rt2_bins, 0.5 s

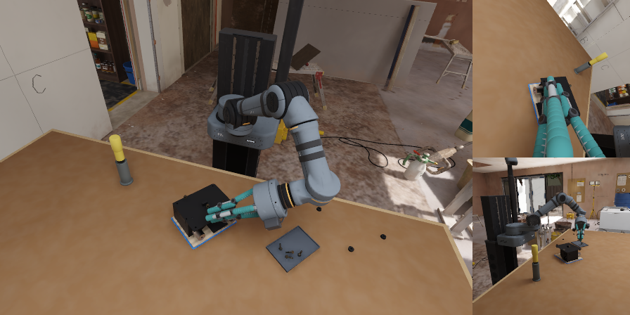R 586 89 141, 20 -85 -48, -1 -50 87, 14. Base. Camera 999 224 704, -76 -16 -63, -26 96 8

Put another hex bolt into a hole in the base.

0 126 103 132 123 62 102 236 128 128 128
